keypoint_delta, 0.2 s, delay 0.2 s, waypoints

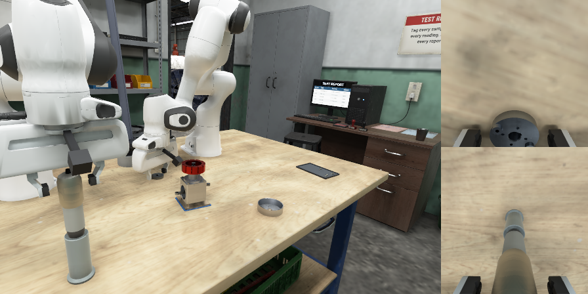R -248 196 406, 0 100 0, -75 0 -66, 62. L -214 370 885, 0 100 0, -49 0 -87, 62. Camera 389, 1 28 96, 100 -5 0

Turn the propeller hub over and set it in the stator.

R500500499499499501499499500 L500504500500500500499500500
